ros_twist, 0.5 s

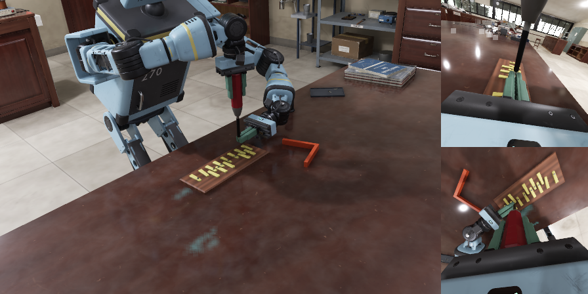R 554 -33 245, -1 0 -100, -35 -94 0, 33. L 549 -21 75, 0 -100 -9, -100 0 0, 3. Base. Camera 1437 -889 731, -66 58 -48, 69 72 -8

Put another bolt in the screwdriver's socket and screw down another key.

right_twist: {linear: {x: 0.000, y: 0.000, z: 0.012}, angular: {x: 0.00, y: 0.00, z: 0.00}}
right_gripper: {position: 0.000}
left_twist: {linear: {x: 0.000, y: 0.000, z: 0.000}, angular: {x: 0.00, y: 0.00, z: 0.00}}
left_gripper: {position: 0.005}
cmd_vel: {linear: {x: 0.000, y: 0.000}, angular: {z: 0.000}}
